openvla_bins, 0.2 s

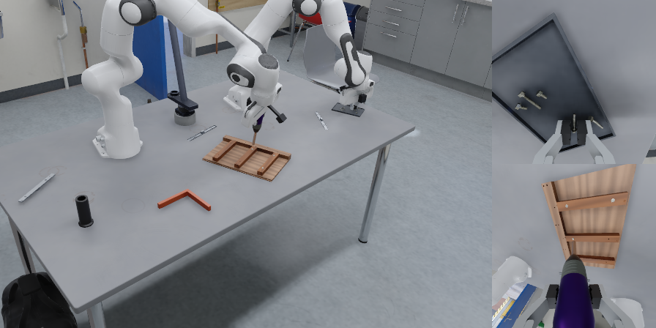R 48 -175 1722, -9 59 80, -59 62 -52, 35. L 549 -290 2295, -5 84 54, 82 -27 50, 7. Camera 986, 4 -84 -54

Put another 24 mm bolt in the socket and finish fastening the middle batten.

128 128 128 128 128 128 1 128 130 129 128 128 128 27
